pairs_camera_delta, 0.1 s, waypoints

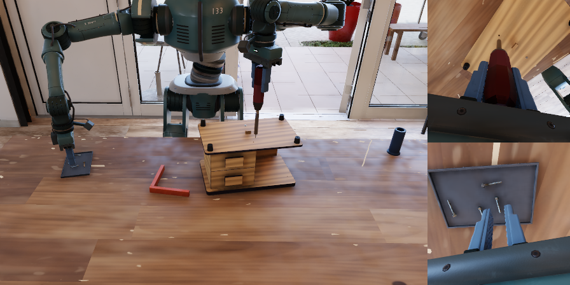R -504 60 1262, 0 85 53, 36 49 -79, 18. L 134 -164 1027, 0 85 53, -56 -44 71, 31. Base. Camera 753, 0 -85 -53

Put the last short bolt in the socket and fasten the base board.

R: position x=+0 y=-1 z=+0 | L: position x=-3 y=+1 z=-2 grip=-31 | base forward=+0 left=+0 turn_left=+0.0
